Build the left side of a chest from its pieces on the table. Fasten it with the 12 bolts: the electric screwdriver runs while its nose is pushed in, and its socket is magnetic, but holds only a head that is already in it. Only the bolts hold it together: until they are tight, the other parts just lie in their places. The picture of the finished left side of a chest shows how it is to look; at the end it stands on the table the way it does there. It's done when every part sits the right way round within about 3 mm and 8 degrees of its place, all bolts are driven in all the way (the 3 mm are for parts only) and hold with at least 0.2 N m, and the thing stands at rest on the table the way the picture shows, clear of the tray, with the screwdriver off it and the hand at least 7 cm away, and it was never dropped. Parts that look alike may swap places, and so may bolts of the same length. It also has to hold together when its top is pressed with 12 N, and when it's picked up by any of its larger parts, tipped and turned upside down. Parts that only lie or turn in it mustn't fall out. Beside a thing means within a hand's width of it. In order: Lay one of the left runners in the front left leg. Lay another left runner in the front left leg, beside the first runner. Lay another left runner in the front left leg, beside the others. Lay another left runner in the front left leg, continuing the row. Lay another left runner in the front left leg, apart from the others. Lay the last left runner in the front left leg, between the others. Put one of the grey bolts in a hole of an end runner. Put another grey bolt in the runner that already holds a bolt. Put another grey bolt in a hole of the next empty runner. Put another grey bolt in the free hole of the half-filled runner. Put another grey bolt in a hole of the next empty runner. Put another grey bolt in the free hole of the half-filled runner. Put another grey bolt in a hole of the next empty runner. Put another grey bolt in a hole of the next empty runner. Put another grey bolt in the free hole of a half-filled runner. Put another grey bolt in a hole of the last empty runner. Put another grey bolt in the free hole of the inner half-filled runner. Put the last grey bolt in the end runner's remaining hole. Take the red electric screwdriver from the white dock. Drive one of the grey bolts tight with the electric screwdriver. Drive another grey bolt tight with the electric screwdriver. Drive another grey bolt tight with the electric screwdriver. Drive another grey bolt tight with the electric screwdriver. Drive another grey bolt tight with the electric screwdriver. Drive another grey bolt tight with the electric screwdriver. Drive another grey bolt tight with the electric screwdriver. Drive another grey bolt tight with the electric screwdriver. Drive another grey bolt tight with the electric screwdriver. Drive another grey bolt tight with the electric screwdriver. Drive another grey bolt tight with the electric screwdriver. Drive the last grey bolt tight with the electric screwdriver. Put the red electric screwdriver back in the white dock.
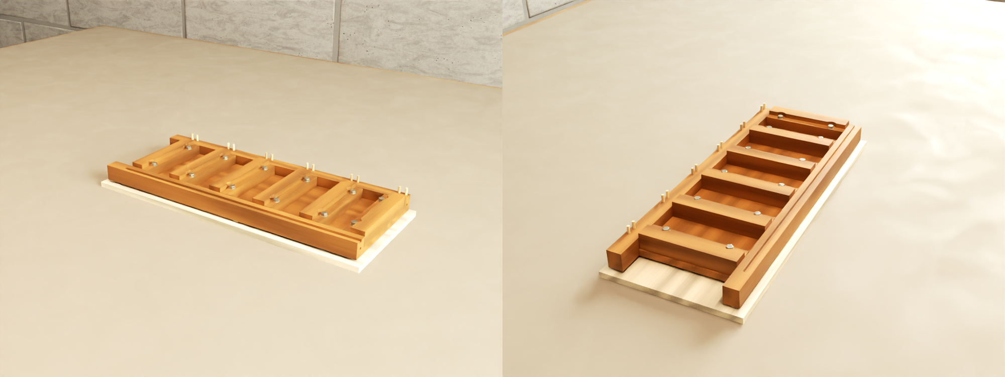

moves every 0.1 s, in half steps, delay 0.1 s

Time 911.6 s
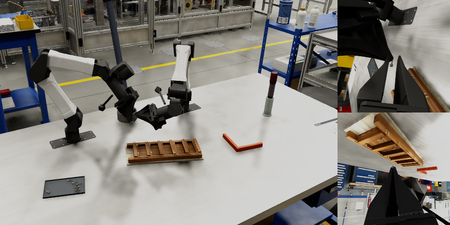C528 R462692575557576468525521595002 L471687578408539499534582546015

L512512470490492490500
hold
R521492556
hold
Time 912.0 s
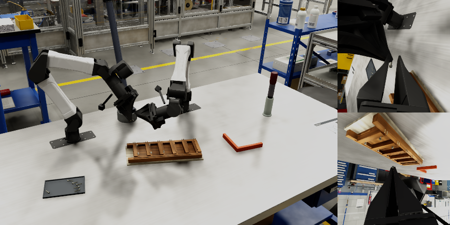C528 R461692575557575468524522595002 L470686579407538501534581548015

hold
hold
hold
hold
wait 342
